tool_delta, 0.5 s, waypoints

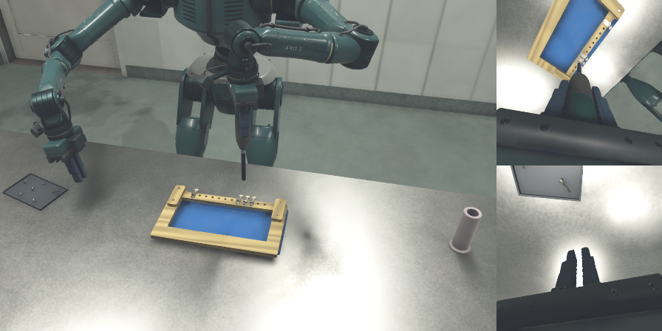R -445 761 956, 20 97 -13, 20 9 98, 10. L -14 573 899, 0 100 1, -19 0 98, 35. Base. Camera 832, 0 61 80, 100 0 0

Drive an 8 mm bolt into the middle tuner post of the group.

R584490482500516577501 L500500499500500500465 B500500500
